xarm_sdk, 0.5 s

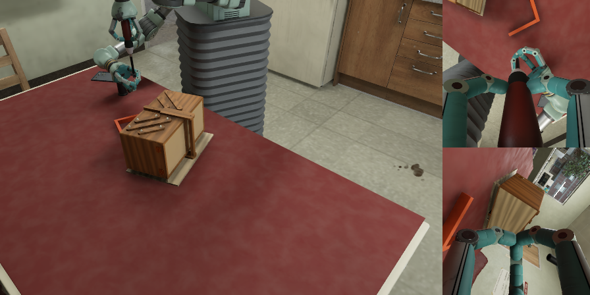R 465 165 127, -39 90 -19, -8 18 98, 0, tips 0 -8 131, 7 3 132, -7 4 132. L 459 152 315, 0 2 -100, 99 16 1, 26, tips 0 23 132, 18 -9 132, -17 -8 132. Base. Camera 634 1547 835, -29 -74 -61, -93 37 -1
right.set_servo_cartesian([465.5, 164.7, 127.3, 101.2, 0.1, -156.4])
right.set_gripper_position(0)
right.move_thumb(0.0, -8.2, 131.5)
right.move_index(7.1, 3.3, 131.9)
right.move_middle(-6.7, 4.0, 131.9)
left.set_servo_cartesian([459.4, 151.6, 314.7, 179.7, -0.9, 99.5])
left.set_gripper_position(153)
left.move_thumb(0.0, 22.8, 131.8)
left.move_index(17.9, -9.4, 131.7)
left.move_middle(-17.4, -8.4, 131.7)
base.move(0.0, 0.0, 0.0)

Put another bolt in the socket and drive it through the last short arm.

right.set_servo_cartesian([465.6, 164.6, 127.5, 101.1, 0.1, -156.4])
right.move_thumb(0.0, -7.0, 130.9)
right.move_index(3.3, 1.8, 129.4)
right.move_middle(-3.0, 2.1, 129.6)
left.set_servo_cartesian([460.1, 162.8, 297.4, 179.8, -0.7, 78.7])
left.set_gripper_position(66)
left.move_thumb(0.0, 7.9, 122.7)
left.move_index(-0.9, 1.7, 116.7)
left.move_middle(-1.3, 2.5, 119.7)
base.move(0.1, 0.0, 0.0)
